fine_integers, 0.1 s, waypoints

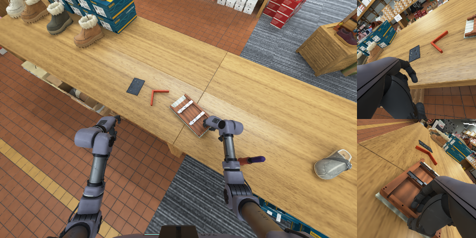R 486 -202 792, 2 3 -100, 66 75 4, 20, tips 15 29 124, 22 65 126, 5 64 125, -11 40 66, -27 38 59. L 440 350 930, 0 0 -100, -100 0 0, 27, tips 16 -18 108, 23 -75 110, 5 -44 74, -11 -40 66, -27 -38 59. Base. Head 0 69. Camera 216 0 1645, 36 0 -93, 0 -100 0
48571,-20165,79186,10975,29313,525,2006,1512,2943,12416,2204,6485,12582,500,6412,12500,-1131,4011,6594,-2709,3782,5933,43979,35032,93048,22211,-22208,77,2652,1566,-1777,10821,2344,-7484,10997,500,-4374,7390,-1127,-3969,6616,-2708,-3778,5936,0,0,0,-4,11999

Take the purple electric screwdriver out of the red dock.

48500,-20128,83429,11056,29163,446,2032,1502,2956,12415,2229,6490,12582,500,6333,12477,-1143,4033,6542,-2716,3780,5942,44018,34960,92971,22208,-22349,62,2675,1565,-1708,10860,2298,-7493,10991,500,-4380,7377,-1142,-3967,6626,-2735,-3772,5945,-3,-11,-2,43,11999
